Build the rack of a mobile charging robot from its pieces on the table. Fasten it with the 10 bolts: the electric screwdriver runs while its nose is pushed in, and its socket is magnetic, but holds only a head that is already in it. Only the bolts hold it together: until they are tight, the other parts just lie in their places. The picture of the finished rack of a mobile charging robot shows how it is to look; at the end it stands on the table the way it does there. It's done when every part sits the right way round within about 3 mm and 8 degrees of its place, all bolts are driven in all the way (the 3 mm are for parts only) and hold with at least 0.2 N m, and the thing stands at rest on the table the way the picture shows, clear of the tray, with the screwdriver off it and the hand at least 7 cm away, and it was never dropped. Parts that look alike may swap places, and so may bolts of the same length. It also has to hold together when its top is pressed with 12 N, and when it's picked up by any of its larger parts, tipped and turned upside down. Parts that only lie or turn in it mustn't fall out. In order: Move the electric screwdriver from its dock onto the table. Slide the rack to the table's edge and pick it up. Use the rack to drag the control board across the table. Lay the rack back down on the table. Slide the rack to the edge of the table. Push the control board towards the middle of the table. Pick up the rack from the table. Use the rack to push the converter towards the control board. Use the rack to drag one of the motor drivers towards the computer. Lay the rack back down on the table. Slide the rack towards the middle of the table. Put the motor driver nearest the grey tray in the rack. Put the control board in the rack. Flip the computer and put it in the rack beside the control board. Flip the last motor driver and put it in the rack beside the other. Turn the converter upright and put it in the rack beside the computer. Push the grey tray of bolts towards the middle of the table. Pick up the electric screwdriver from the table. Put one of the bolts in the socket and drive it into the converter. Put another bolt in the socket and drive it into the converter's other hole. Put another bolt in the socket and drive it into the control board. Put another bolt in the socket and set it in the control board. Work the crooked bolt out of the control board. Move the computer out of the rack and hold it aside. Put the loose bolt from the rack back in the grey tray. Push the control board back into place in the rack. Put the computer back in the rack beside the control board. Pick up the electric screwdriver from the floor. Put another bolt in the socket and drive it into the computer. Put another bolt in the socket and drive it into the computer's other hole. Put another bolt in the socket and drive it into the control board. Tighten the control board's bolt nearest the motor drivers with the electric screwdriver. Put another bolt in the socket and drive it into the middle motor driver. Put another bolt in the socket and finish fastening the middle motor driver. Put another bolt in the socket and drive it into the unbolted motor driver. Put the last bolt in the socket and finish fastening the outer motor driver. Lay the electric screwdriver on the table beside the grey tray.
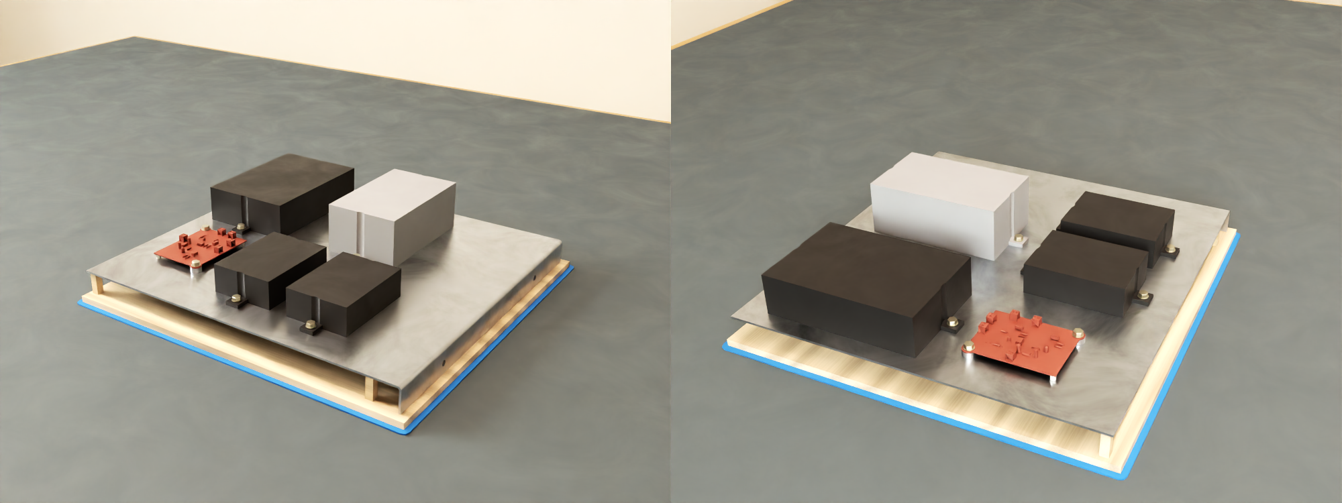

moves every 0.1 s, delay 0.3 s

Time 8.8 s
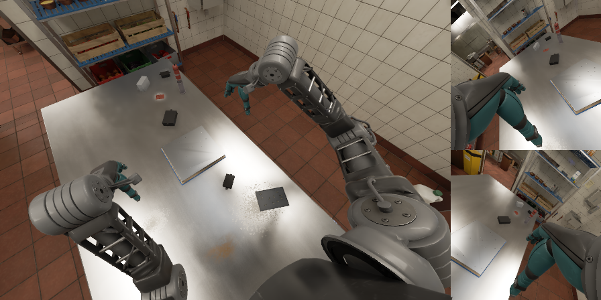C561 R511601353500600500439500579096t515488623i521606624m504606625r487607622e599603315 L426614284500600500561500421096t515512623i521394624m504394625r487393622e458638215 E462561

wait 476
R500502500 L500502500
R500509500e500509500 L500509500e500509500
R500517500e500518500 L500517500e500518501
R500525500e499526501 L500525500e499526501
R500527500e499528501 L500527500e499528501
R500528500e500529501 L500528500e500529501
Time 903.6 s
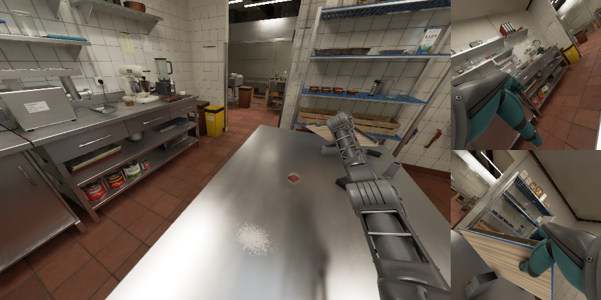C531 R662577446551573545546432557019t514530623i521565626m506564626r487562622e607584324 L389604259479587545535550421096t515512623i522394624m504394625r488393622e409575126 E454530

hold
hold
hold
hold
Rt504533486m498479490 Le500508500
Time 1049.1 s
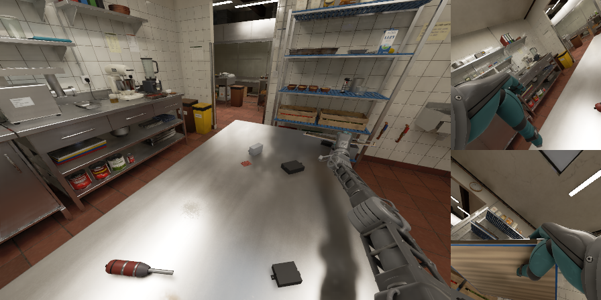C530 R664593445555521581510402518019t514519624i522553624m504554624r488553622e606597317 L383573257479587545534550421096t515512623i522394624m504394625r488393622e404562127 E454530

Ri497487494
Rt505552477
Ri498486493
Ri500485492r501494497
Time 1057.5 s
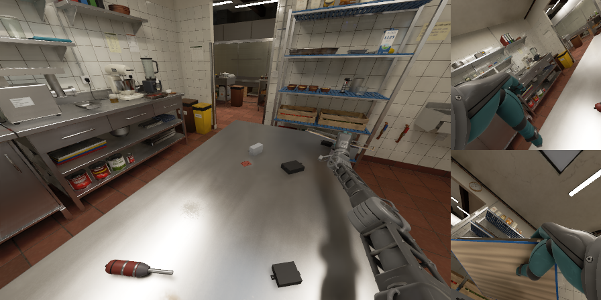C530 R664593445555520581510402518020t515519624i521553625m504553624r488551620e606597318 L383573257479587545534550421096t515512623i522394624m504394625r488393622e404562127 E454530

Rr501495497
hold
hold
hold
hold
hold
hold
hold
hold
hold
hold
hold
Rr500496498
hold
hold
Rr501495498
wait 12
R498498501503500499500
R495501504502500500500
R493503506501500500500m501498499
R492502506501500501500
R495502506501500501500i499487494
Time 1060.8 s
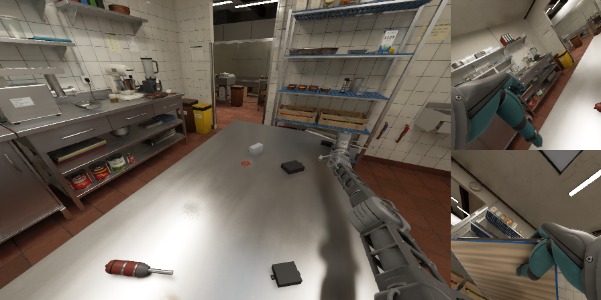C530 R664593445555521581511402518020t515519624i521553625m503553624r488551620e606597318 L383573257479587545534550421096t515512623i522394624m504394625r488393622e404562127 E454530

R498503506500500501500
R501501505499500501500i500486493e500499500 Le500500500
R502498504498500501500e506499496
R503497503497500502500i500485493e504495497
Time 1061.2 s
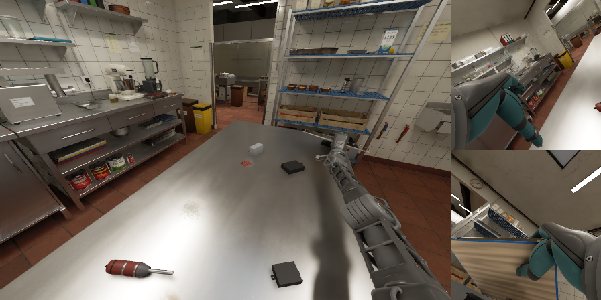C530 R661596447554525580515403521020t515519624i520553625m504553624r488551620e601596321 L383573257479587545534550421096t515512623i522394624m504394625r488393622e404562127 E454530

R502499504496499503500i498486494e500496499
R501500504496499503500t505551476m500496498r500493496
R501500504495499504500
R501500504495499504500i496483493
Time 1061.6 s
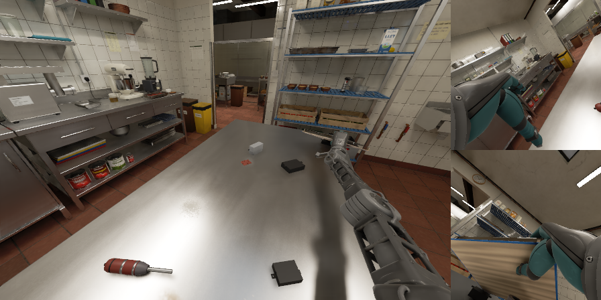C530 R664594452552531579518405526019t515520624i523554625m504554625r488552621e604592324 L386570258478587545535550421096t515512623i522394624m504394625r488393622e409559128 E454530

R502499504494499504500t504549476i496482492m500494498
R501500504495499504500i498480490
Ri501476489m501493497r502494497
R500501502i503474488
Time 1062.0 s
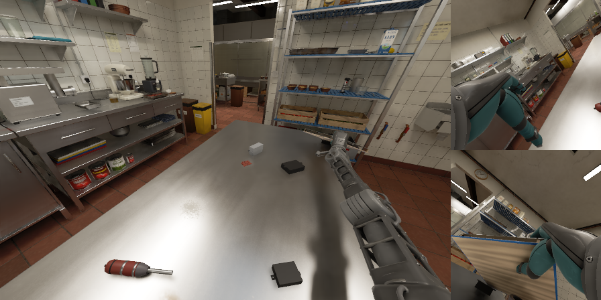C530 R662596450551538577522407531019t516523624i522557626m504556625r487553620e601592321 L383572257479587545534550421096t515512623i522394624m504394625r488393622e404560127 E454530

Rt502546477e497495501
Ri498476490m500491496r501494497 Le498502500
Ri498477490e498495502
hold
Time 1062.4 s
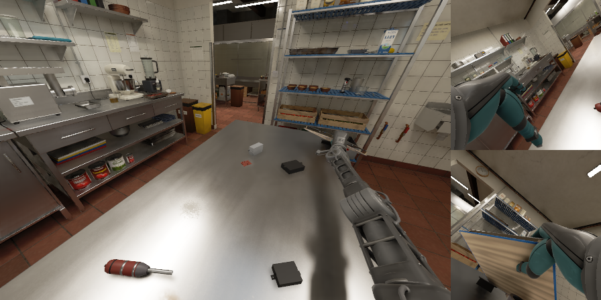C530 R663596450551540576523408533018t517524624i521559626m504557625r488553620e601592322 L383572257479587545534550421096t515512623i522394624m504394625r488393622e404560127 E454530

Rr501493497
Ri496478490
Rr500493497
Ri498476489
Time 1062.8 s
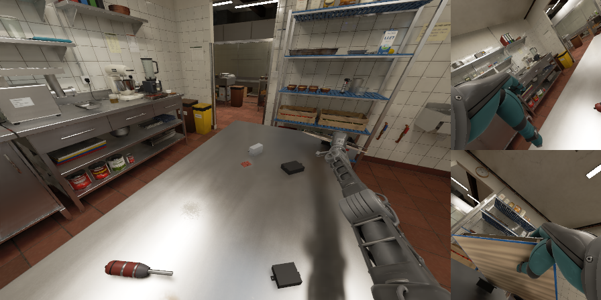C530 R662598450551540576523408532018t516524624i524558626m504557625r488555620e600593322 L383573257479587545534550421096t515512623i522394624m504394625r488393622e404562127 E454530

Ri504473487r500496498
Rt502545477
Ri500475488r501495498
Ri499475489
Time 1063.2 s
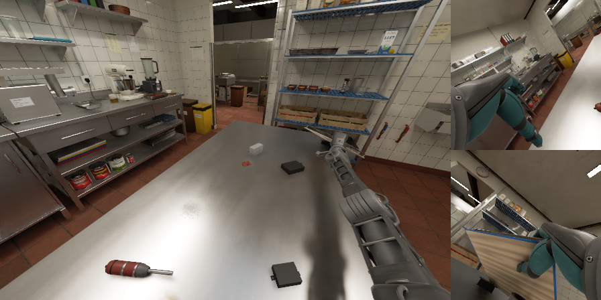C530 R662598450550541576523409533018t516525624i516559626m503557625r488552619e600592322 L383573257479587545534550421096t515512623i522394624m504394625r488393622e404562127 E454530

Rt502545477
Rm501490495
hold
hold
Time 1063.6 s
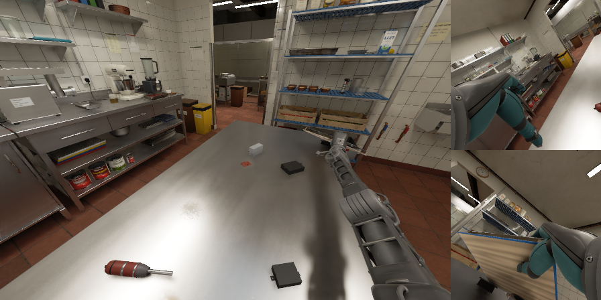C530 R662598450550540577523408533018t516525624i520559626m503557626r488554620e600592322 L383573257479587545534550421096t515512623i522394624m504394625r488393622e404562127 E454530

Rt502545478
hold
hold
hold
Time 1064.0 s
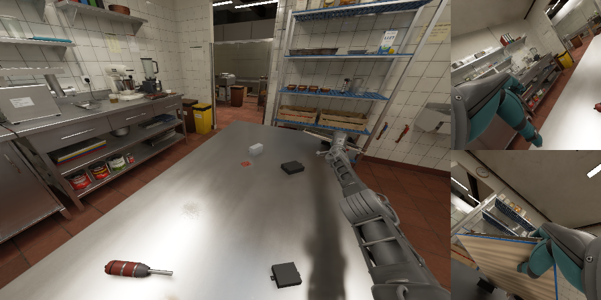C530 R662598450550540577523408533018t516525624i522559626m504557625r488555620e600592322 L383573257479587545534550421096t515512623i522394624m504394625r488393622e404562127 E454530

hold
Rm501489495
Rt501545478
hold
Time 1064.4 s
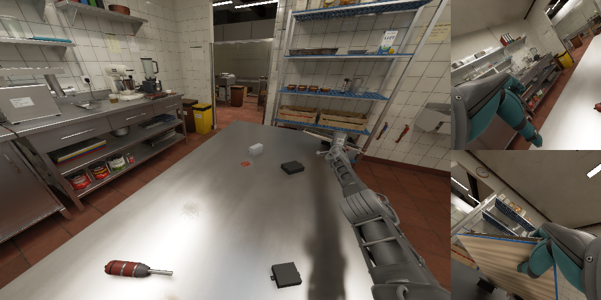C530 R662598450550540577523408533018t516525624i522559626m504557625r488555620e600592322 L383573257479587545534550421096t515512623i522394624m504394625r488393622e404562127 E454530

hold
hold
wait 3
Rm500488494
hold
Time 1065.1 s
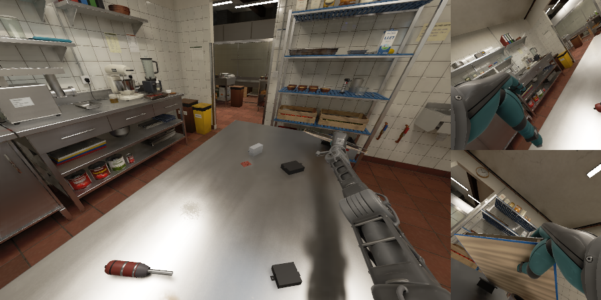C530 R662598450550540577523408533018t515525624i522559626m504557626r488555620e600592322 L383573257479587545534550421096t515512623i522394624m504394625r488393622e404562127 E454530

hold
Ri498475488
Rr501494498
hold
Ri499474488
Rr500495498
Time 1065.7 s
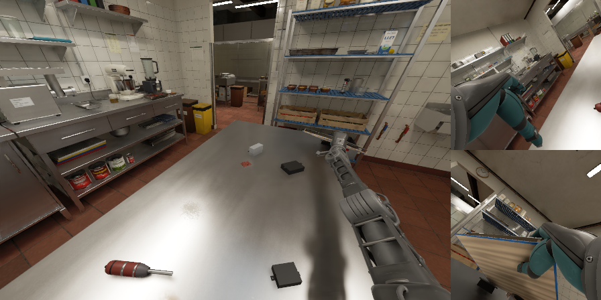C530 R662598450550540577523408533018t515525624i520559626m503557625r488555620e601592322 L383573257479587545534550421096t515512623i522394624m504394625r488393622e404562127 E454530

hold
Ri498475488
hold
hold
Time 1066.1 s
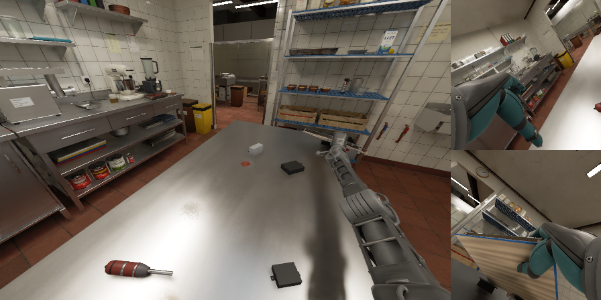C530 R662598450550540577523408533018t515525624i522559626m503557625r488555620e601592322 L383573257479587545534550421096t515512623i522394624m504394625r488393622e404562127 E454530

Rm502488494
hold
Ri498474488
hold
hold
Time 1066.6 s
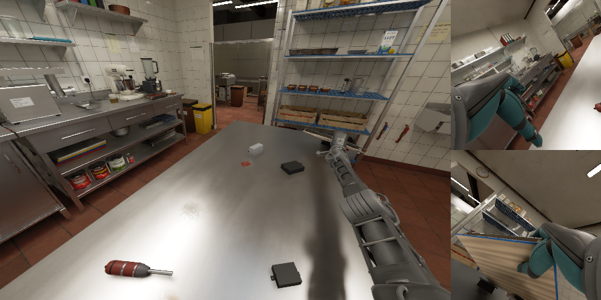C530 R662598450550540577523408533018t515525624i521559626m503557625r488555620e601592322 L383573257479587545534550421096t515512623i522394624m504394625r488393622e404562127 E454530

Ri498475488
hold
hold
Ri500474487
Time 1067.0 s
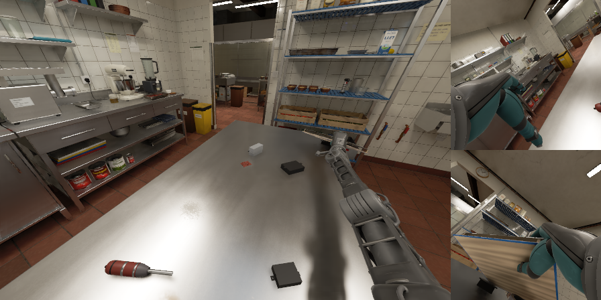C530 R662598450550540577523408533018t515525624i522559626m504557625r488555620e601592322 L383573257479587545534550421096t515512623i522394624m504394625r488393622e404562127 E454530

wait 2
Ri500474488
hold
Rm500487493
hold
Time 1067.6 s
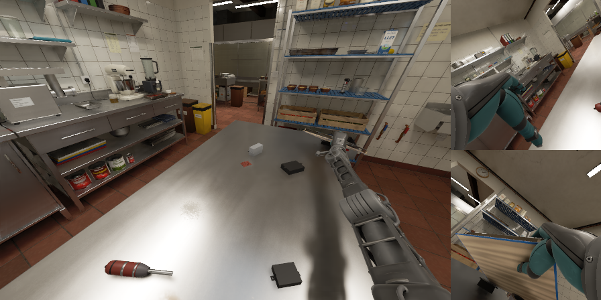C530 R662598450550540577523408533018t515525624i519559625m504557625r488555620e601592322 L383573257479587545534550421096t515512623i522394624m504394625r488393622e404562127 E454530

hold
hold
Rt501544479
hold
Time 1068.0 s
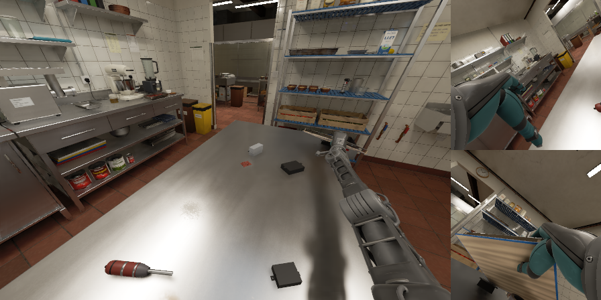C530 R662598450550540577523408533018t515525624i520559626m503557625r488555620e601592322 L383573257479587545534550421096t515512623i522394624m504394625r488393622e404562127 E454530

hold
hold
hold
hold
hold
hold
Rm502487493
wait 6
Rt500544479
Ri499473487
hold
hold
hold
hold
hold
Rm502486493
hold
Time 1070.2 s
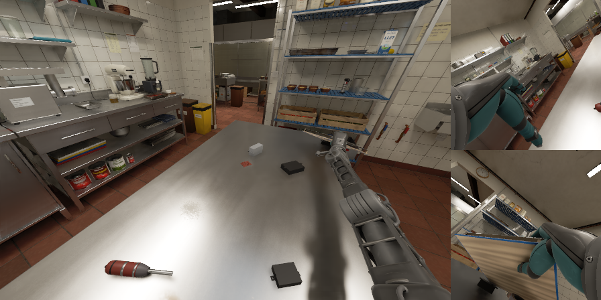C530 R662598450550540577523408533018t515525624i520559626m503557625r488555620e601592322 L383573257479587545534550421096t515512623i522394624m504394625r488393622e404562127 E454530

hold
hold
Rr501495498
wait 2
Rt501544479
hold
Rm499486492
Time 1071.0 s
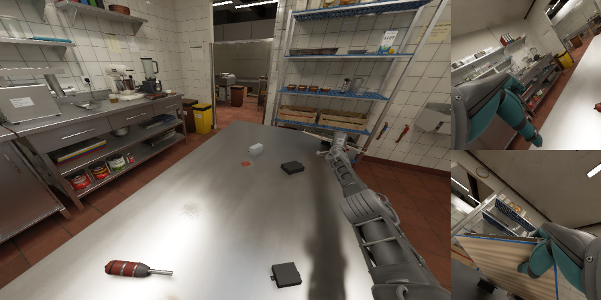C530 R662598450550540577523408533018t515525624i521559626m506557625r488556620e601592322 L383573257479587545534550421096t515512623i522394624m504394625r488393622e404562127 E454530

hold
hold
hold
hold
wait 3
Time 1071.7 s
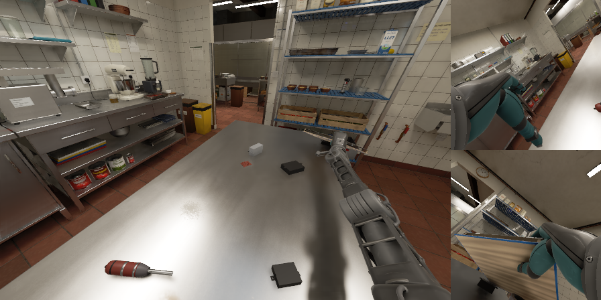C530 R662598450550540577523408533018t515525624i520559626m503557625r488555620e601592322 L383573257479587545534550421096t515512623i522394624m504394625r488393622e404562127 E454530

hold
hold
Rr500496499
Rt501544480
hold
Rr500495498
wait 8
Rm502486492
hold
hold
hold
hold
